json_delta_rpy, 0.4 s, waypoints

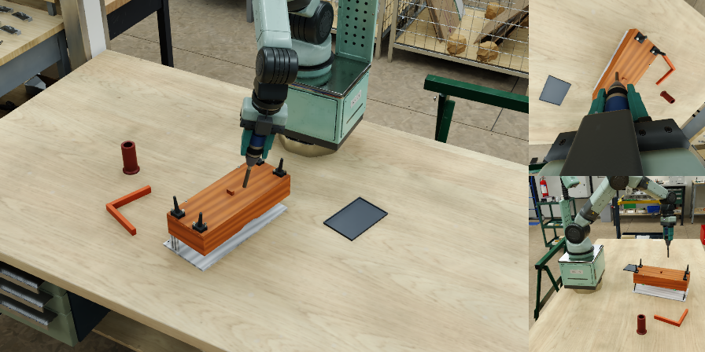R 502 85 300, 4 -21 -98, 49 -85 21, 37. Camera 1664 733 1239, -70 -38 -61, -47 88 0

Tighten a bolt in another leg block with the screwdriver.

{"arm": {"position": {"x": 74.7, "y": -44.9, "z": -8.6}, "rotation": {"roll": 8.2, "pitch": 0.6, "yaw": 0.6}, "grip": 0.29}}
